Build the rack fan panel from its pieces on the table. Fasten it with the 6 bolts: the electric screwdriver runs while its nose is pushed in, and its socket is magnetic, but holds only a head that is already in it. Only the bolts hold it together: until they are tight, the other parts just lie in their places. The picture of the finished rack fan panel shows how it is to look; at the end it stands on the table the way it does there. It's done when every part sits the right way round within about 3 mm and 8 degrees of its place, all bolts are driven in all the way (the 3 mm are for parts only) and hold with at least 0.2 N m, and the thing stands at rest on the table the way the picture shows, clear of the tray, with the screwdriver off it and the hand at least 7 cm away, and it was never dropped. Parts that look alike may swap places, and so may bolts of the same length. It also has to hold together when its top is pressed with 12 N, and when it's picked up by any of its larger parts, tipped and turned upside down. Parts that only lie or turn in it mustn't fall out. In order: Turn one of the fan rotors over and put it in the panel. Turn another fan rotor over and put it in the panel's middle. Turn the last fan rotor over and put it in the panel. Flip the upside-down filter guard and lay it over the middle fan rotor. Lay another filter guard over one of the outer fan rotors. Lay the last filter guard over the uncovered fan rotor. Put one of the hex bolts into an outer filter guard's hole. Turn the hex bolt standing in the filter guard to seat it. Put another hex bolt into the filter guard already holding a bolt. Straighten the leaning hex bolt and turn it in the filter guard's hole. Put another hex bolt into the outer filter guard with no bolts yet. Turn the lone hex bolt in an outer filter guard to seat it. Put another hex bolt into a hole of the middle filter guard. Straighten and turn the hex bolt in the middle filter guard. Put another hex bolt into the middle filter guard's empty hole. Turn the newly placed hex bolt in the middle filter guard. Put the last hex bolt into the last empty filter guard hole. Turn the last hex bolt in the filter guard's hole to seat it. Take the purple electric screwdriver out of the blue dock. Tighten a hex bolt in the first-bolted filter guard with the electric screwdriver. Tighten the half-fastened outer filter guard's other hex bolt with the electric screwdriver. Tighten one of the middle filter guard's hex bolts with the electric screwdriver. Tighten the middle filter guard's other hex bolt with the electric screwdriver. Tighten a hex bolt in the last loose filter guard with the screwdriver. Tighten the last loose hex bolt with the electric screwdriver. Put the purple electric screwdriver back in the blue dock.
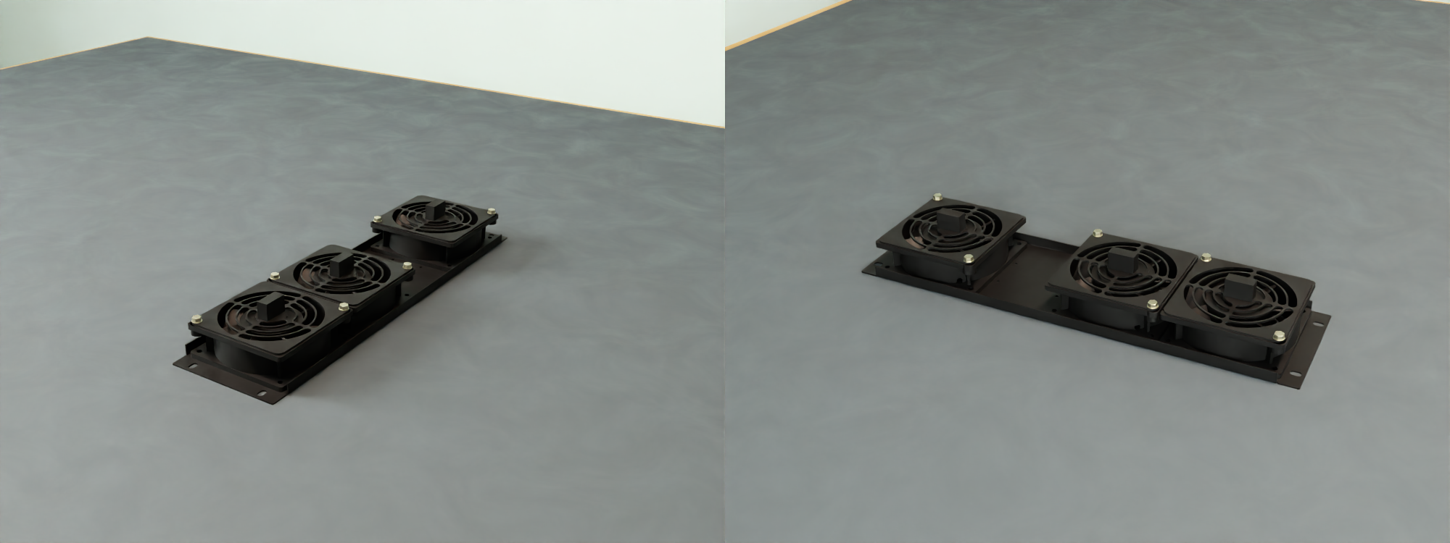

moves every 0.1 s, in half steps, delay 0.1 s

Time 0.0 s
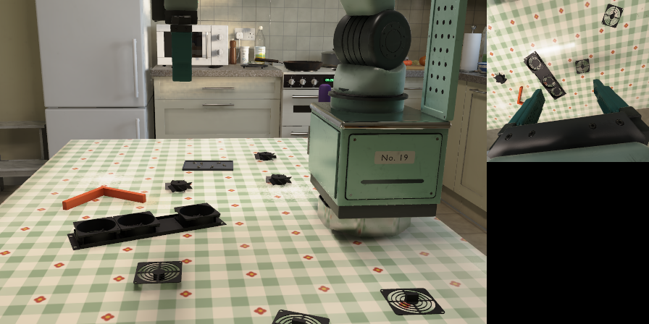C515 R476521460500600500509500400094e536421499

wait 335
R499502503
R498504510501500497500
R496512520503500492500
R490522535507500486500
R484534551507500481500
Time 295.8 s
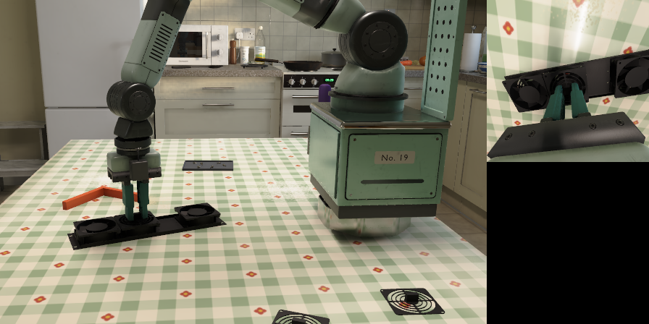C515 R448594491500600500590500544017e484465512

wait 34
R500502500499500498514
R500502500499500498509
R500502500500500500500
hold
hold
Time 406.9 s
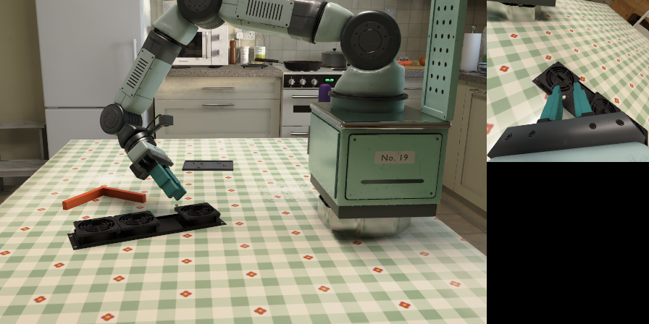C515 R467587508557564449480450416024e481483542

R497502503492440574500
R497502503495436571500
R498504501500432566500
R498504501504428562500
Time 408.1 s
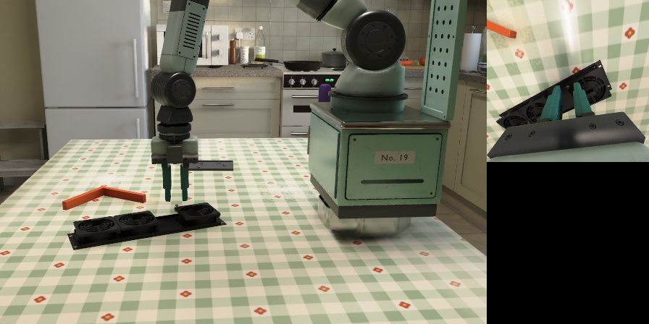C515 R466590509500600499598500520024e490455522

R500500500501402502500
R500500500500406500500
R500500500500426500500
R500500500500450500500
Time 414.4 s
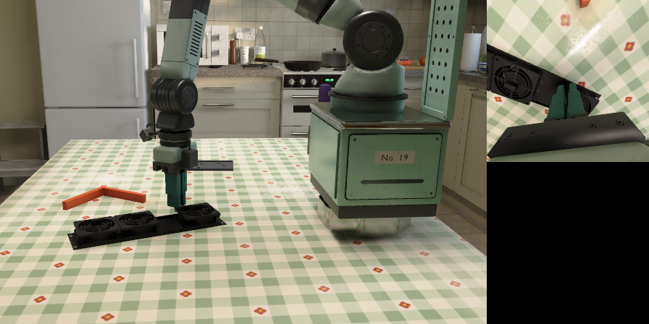C515 R466593509500600499546500589005e489459529

hold
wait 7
R500502500500514500500
R500504500500530500500
R500504500500556500500
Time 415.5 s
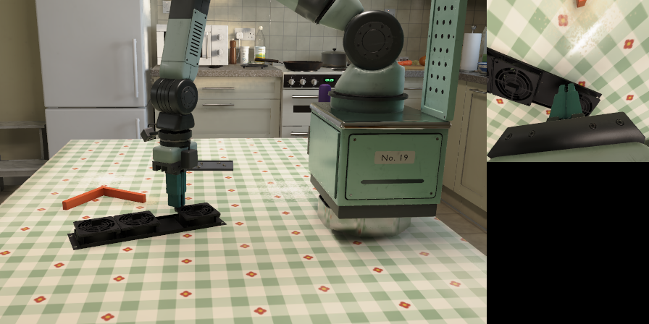C515 R466593509500600499552501585004e488459528

R500504500500578500500
R500504500500592500500
R500504500502596499500
R500504500502598499500
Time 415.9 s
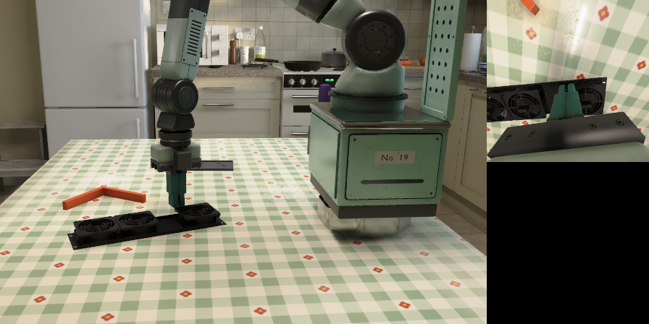C515 R466593509500600499594500535004e489457522

R500504500500598500500
R500504500500594500500
R500504500500596500500
R500504500500594500500
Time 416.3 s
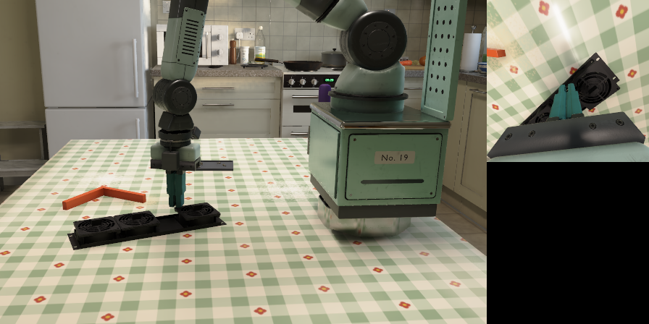C515 R466593509500600499594500467004e489457517

R500504500500596500500
R500504500500596500500
R500504500500596500500
R498504501500596500500
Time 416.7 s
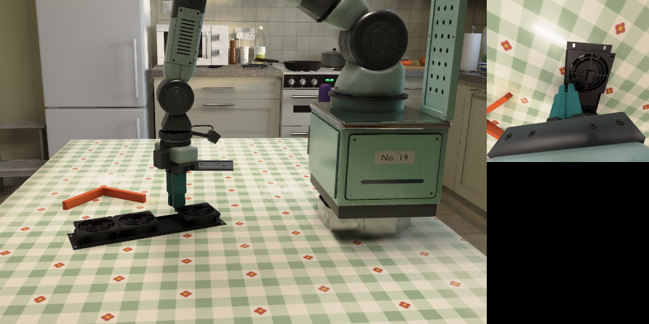C515 R466593509500600499558500419004e489456513

R498504501502596499500
R498504501502596499500
R498504501500594500500
R498504501501584502500
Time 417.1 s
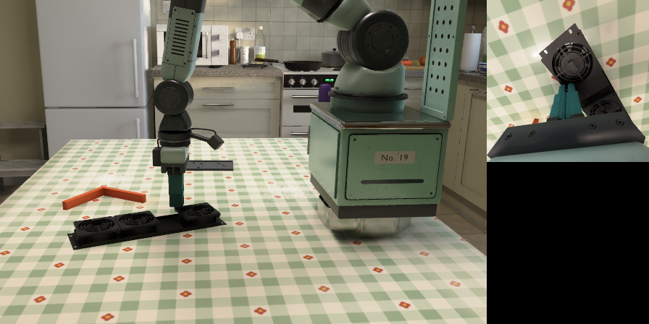C515 R466593509500600500484500401004e490457508

R498504501501566502500
R498504501501540502500
R498504501500516500500
hold
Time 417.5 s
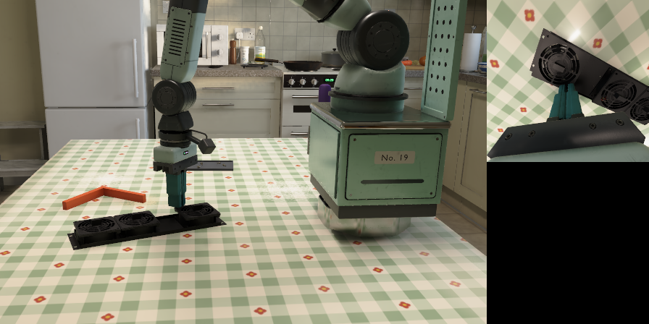C515 R466593509500600500454500411004e490457506

hold
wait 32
R498504501501508502500
R500504500501522502500
R500504500500544500500
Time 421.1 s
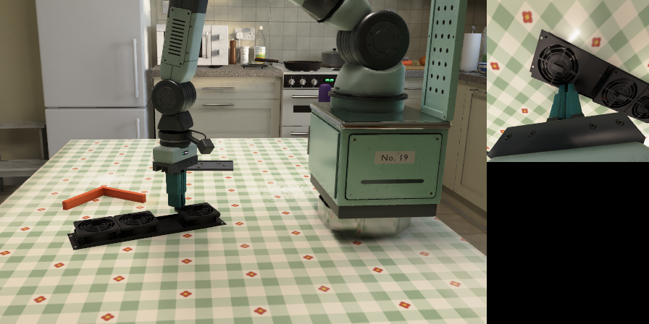C515 R466593509500600500447500415004e490457505

R500504500500570500500
R500504500500590500500
R500504500502594499500
R500504500502596499500
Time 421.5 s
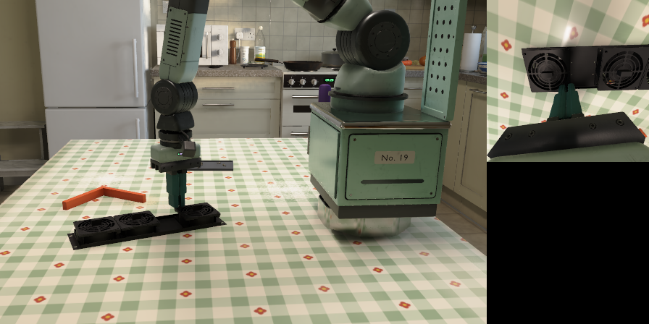C515 R466593509500600500409500458004e490457501

R500504500500594500500
R500504500500596500500
R500504500500594500500
R500504500502596499500
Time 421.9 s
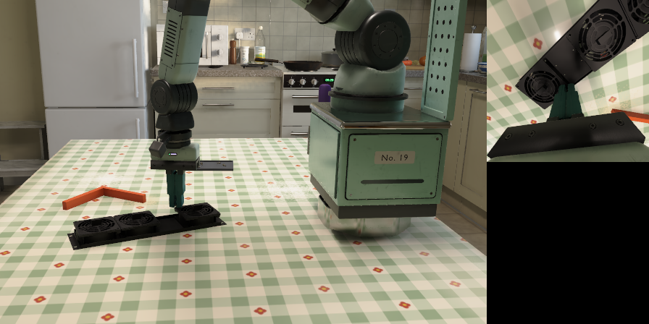C515 R466594509500600500401500517004e491458496

R500504500502596499500
R500504500502596499500
R500504500501594502500
R500504500501596502500
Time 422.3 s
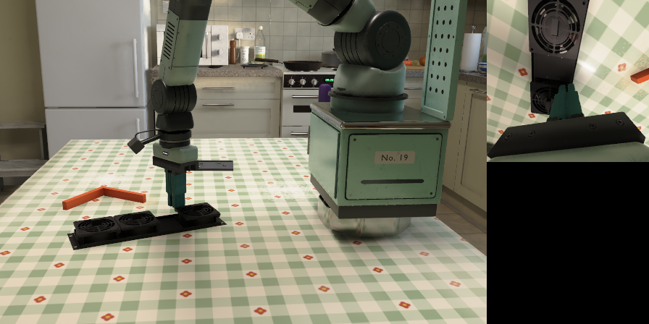C515 R466594509500600500435501576004e492460488

R500504500502596499500
R500504500502594499500
R500504500500594500500
R500504500500594500500
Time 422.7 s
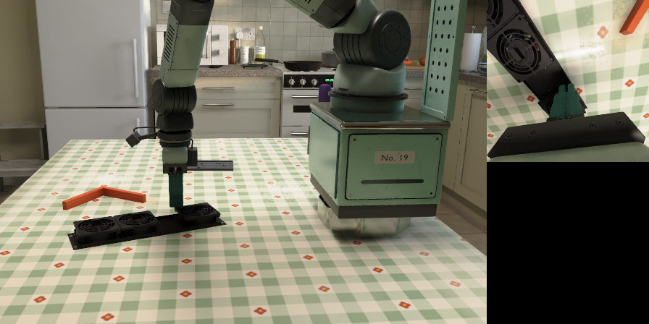C515 R466594509500600500507500600004e494464480

R500504500500594500500
R502504499500582500500
R502504499500568500500
R502502499502542499500
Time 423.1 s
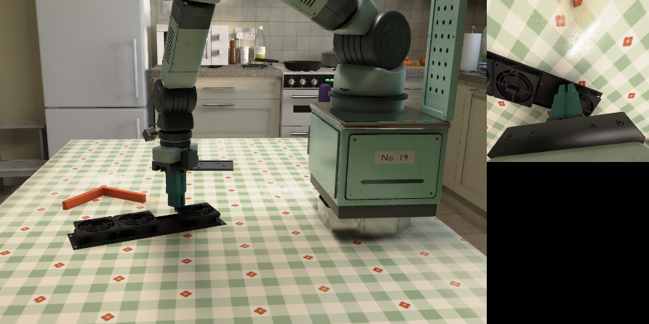C515 R466594509499600500562501578004e495466476

hold
R500500500
R500500500499500498514
R500500500497500499511
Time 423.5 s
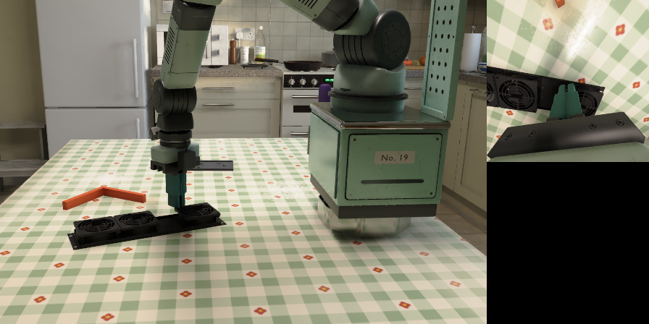C515 R466594509500600500568500574004e495466475

hold
hold
hold
hold
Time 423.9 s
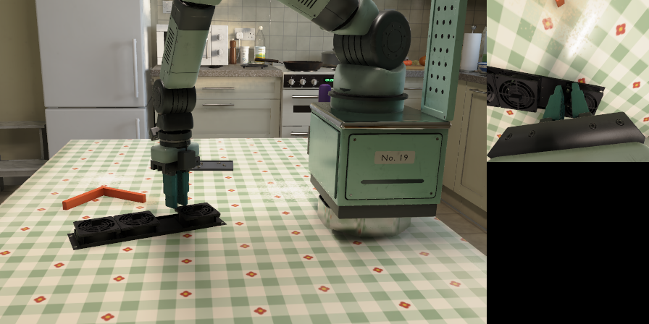C515 R466594509500600499568500574015e495466475

hold
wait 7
Re493482532
hold
hold
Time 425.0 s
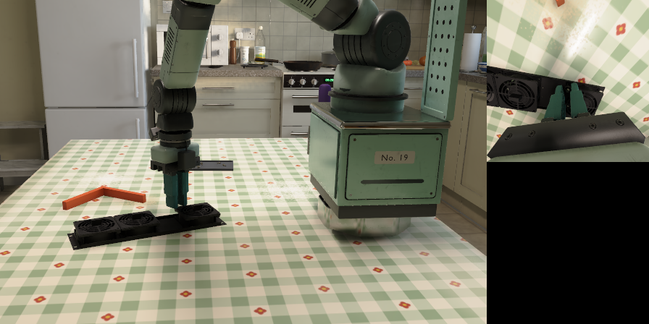C515 R466594509500600499568500574015e494465478

hold
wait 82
R501496502
R502492504500496500506
R505486515500484500500
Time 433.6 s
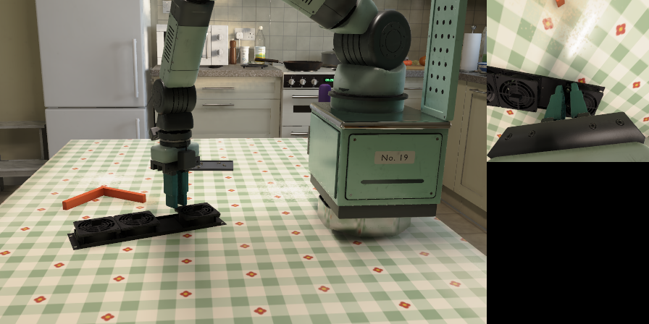C515 R466593509500600499568500574015e494464479

R511480533500468500500
R514478555500448500500
R518476571501430502500
R520478586500418500500
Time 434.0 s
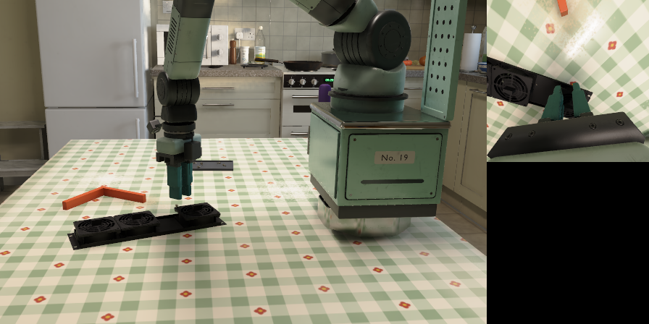C515 R469589518500600500543500590021e493457490

R519480593500410500500
R519486593500406500500
R516490592500406500500
R515494594500406500500
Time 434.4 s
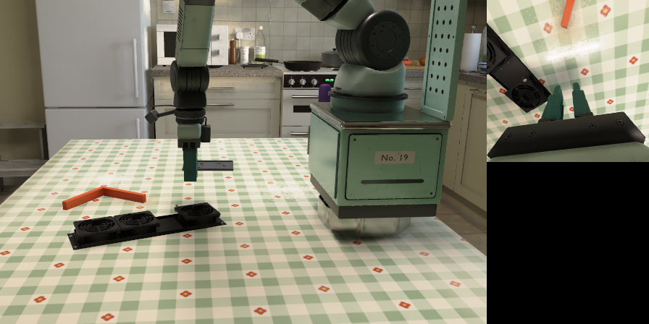C515 R472585534500600500488500599021e492453506

R513496595500406500500
R512498593500406500500
R512500593500404500500
R511504594500404500500
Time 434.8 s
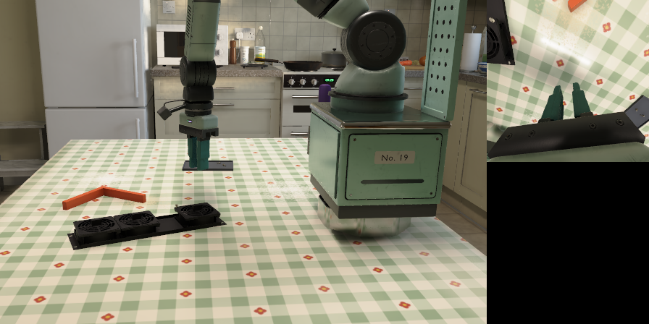C515 R476584557500600500422500562021e494451532

R510506597500404500500
R510510597500404500500
R509512595501406502500
R511514596500406500500
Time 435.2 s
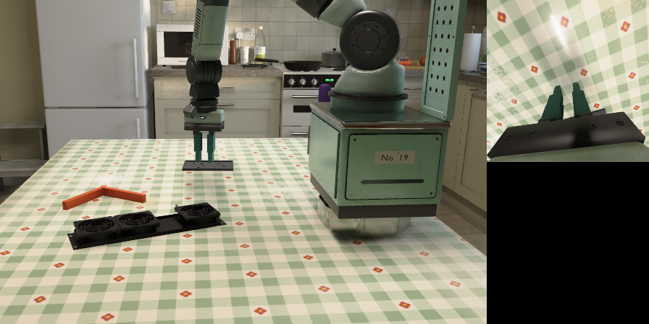C515 R478586577500600500400500497021e499454552

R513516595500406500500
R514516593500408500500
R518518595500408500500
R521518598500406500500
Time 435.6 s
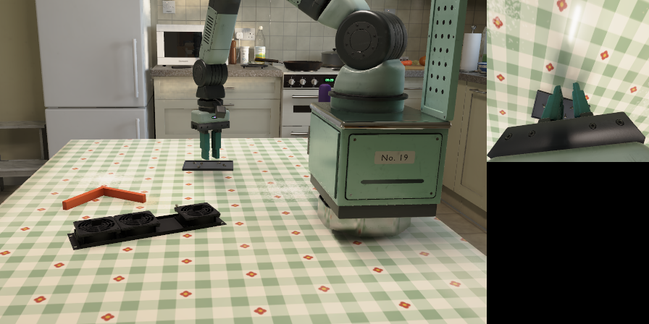C515 R480589598500600500425500433021e506460570

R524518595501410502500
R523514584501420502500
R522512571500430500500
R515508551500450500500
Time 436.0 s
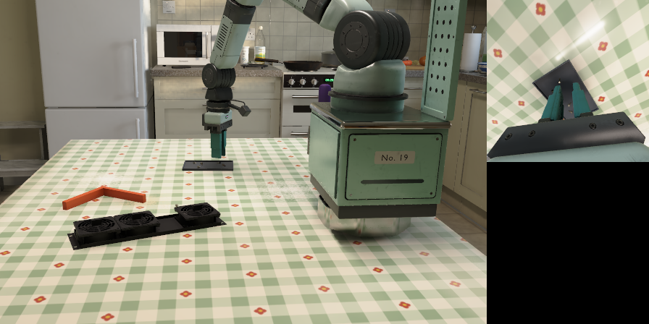C515 R485593616500600500479500402021e517467584

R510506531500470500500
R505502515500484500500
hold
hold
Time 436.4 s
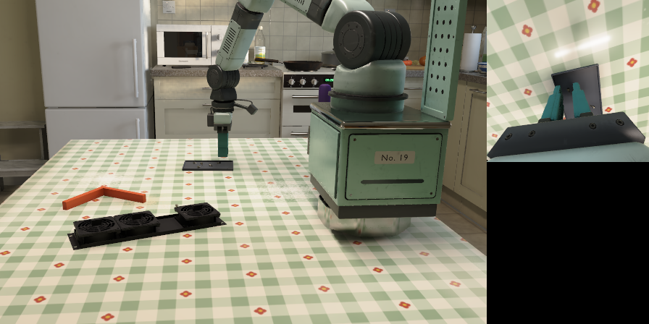C515 R487594623500600500499500400021e520469587

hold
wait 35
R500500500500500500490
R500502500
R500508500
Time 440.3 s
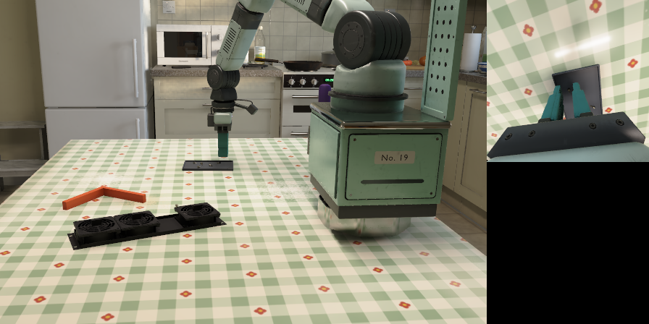C515 R487594622500600500499500400021e520469587

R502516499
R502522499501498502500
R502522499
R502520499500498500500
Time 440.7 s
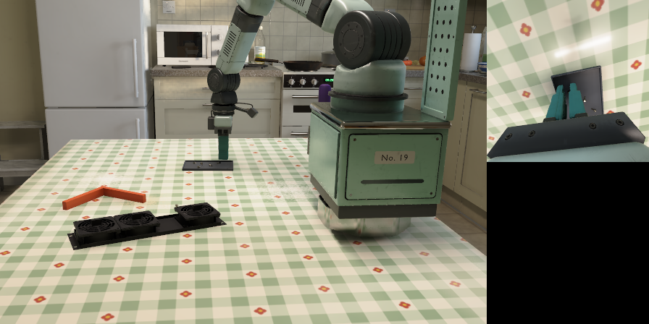C515 R487597622499600500500500400011e519472588

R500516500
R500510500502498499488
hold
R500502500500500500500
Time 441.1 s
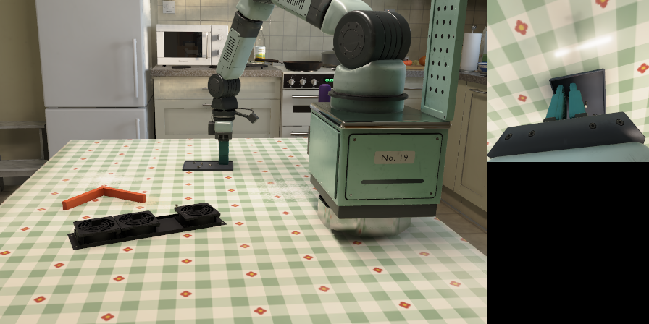C515 R487600622500600501501501400011e518473589

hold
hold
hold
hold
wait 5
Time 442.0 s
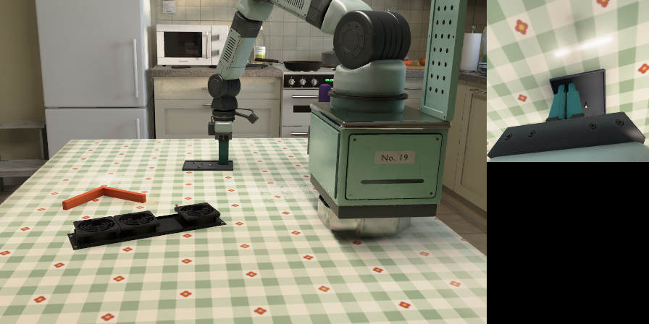C515 R487600622499600501501501400006e518474589

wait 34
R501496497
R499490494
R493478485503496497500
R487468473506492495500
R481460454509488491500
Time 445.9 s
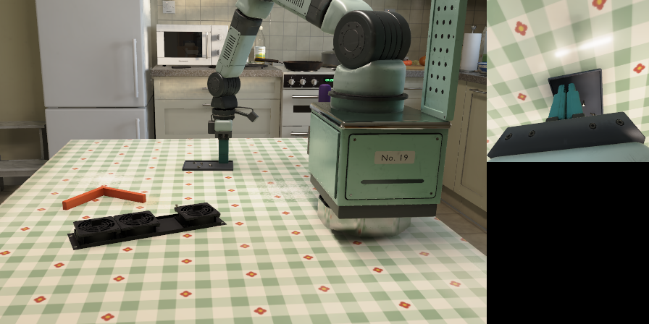C515 R487598621500600501502501400006e518471587

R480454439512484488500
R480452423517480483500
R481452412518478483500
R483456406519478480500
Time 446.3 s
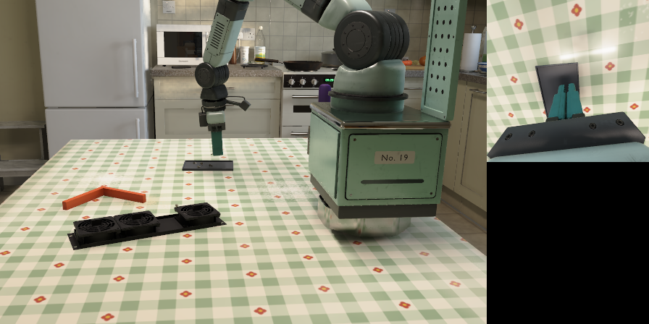C515 R483588606509599513516511402006e504458565

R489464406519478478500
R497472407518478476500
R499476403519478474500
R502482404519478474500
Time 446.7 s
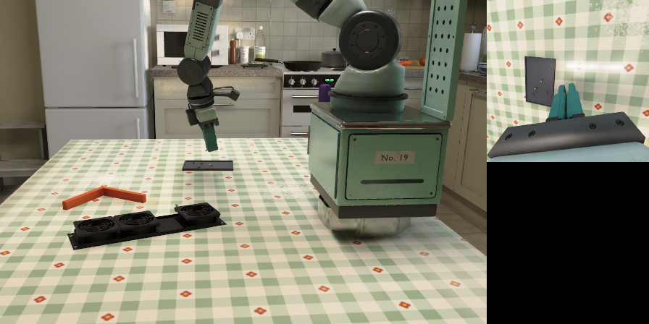C515 R481581588519595526532519407006e496454544

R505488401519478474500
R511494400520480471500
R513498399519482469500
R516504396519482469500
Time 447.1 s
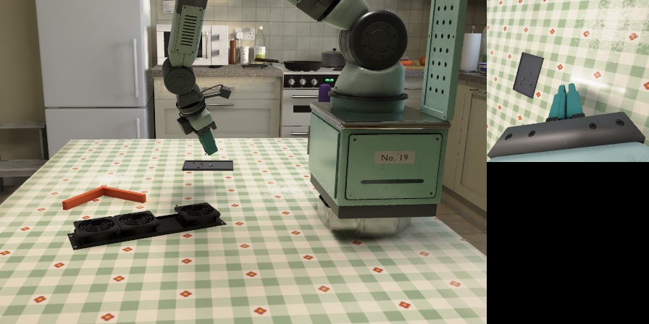C515 R482578567531585543550524417006e490455516

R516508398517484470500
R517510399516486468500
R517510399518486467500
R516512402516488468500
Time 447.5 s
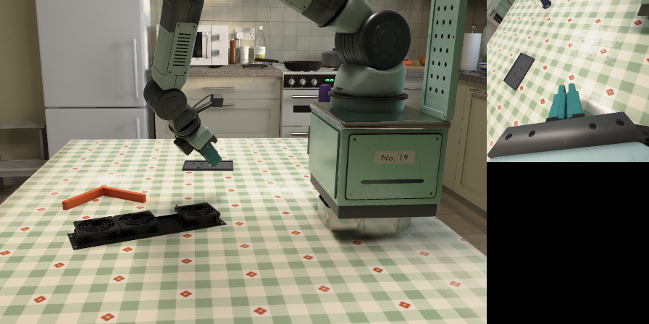C515 R486579543544567559566520428006e488466489

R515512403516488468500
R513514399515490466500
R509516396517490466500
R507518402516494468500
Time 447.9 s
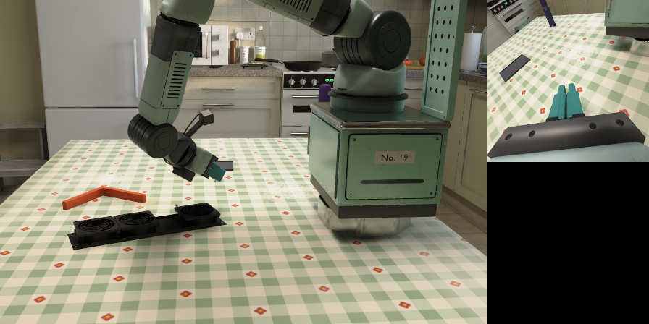C515 R489582521552548571576511436006e489481475

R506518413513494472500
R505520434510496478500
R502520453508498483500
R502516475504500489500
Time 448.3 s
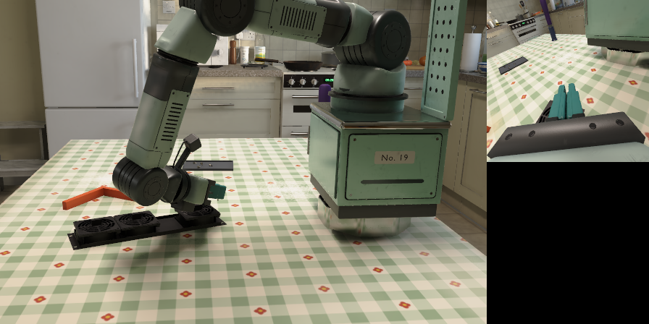C515 R490585506556532576580503440006e490492469

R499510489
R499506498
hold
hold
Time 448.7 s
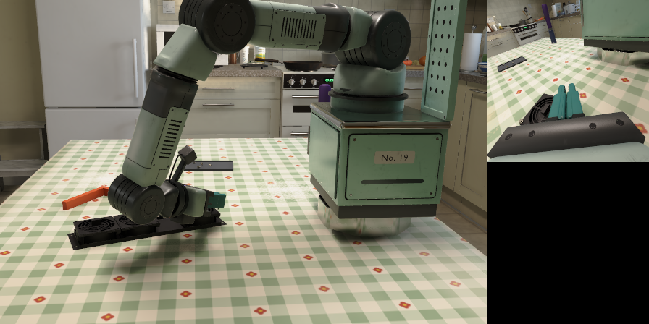C515 R490588502558528577580500440006e490498467

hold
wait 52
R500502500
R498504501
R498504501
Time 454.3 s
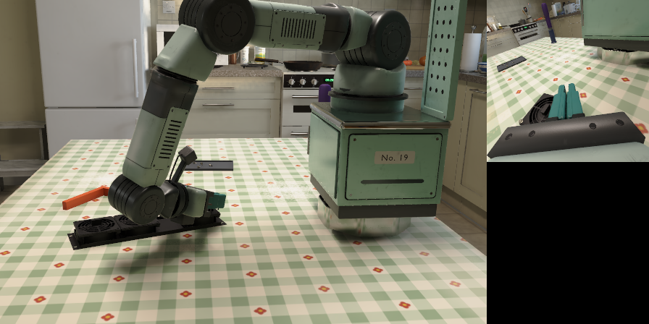C515 R490588502558528577580500440006e490498467

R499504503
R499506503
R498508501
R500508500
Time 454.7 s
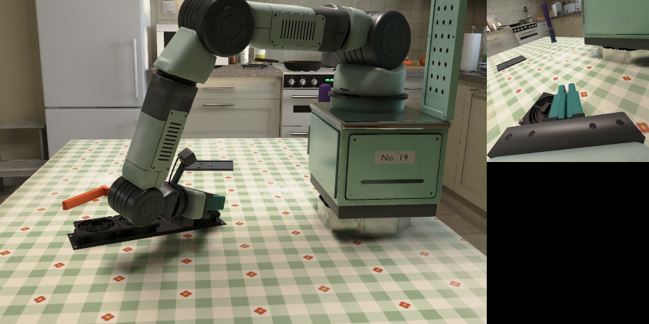C515 R490589503558528577580500440006e489500468

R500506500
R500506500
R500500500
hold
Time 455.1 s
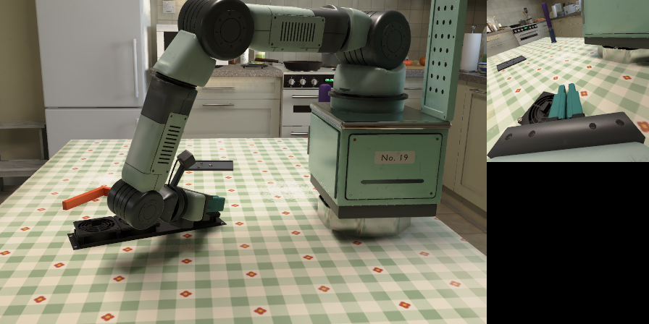C515 R490590503558527577580500440006e489500468

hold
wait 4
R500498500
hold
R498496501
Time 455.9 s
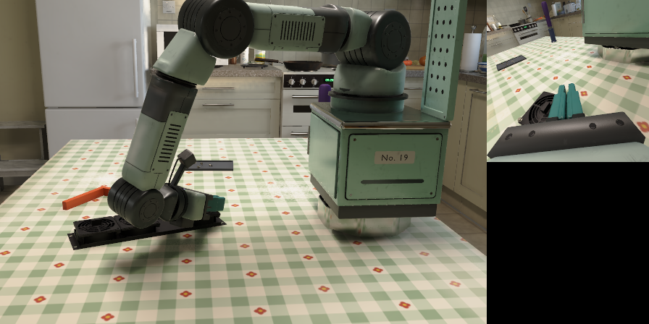C515 R490589503558528577580500440006e489500468

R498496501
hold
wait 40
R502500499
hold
